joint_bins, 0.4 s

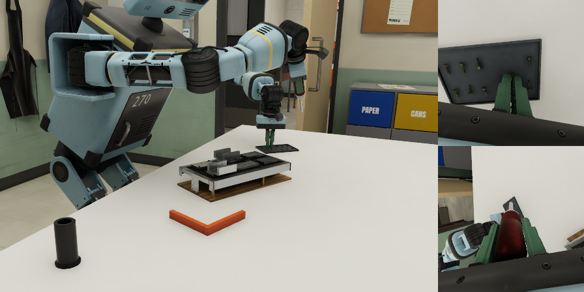R joints 118 -3 -66 59 -83 73 40, 577 166 286, 0 67 -74, 34 -70 -63, 34. L joints 92 70 -79 114 -104 80 -22, 434 366 16, 0 0 -100, -91 -40 0, 4. Torso joints 373. Base. Camera 851 -1163 422, -37 89 -25, 92 39 2

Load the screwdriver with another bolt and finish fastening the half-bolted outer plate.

128 128 128 127 128 128 128 1 127 126 128 127 127 127 128 16 128 128 128 128
